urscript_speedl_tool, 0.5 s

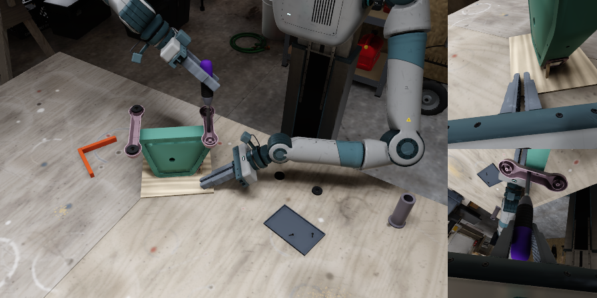R -26 643 915, 71 70 -8, -8 20 98, 33. L -55 954 827, -85 53 -6, -6 0 100, 8. Base. Camera 976, 0 70 72, 100 0 0

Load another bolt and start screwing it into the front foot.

speedl(in_tool([0.000, 0.004, 0.002, 0.02, -0.01, -0.02]), a=5) # right
rq_move(255) # right
speedl(in_tool([0.000, 0.000, 0.000, 0.00, 0.00, 0.00]), a=5) # left
rq_move(237) # left
set_base([0.000, 0.000, 0.002])
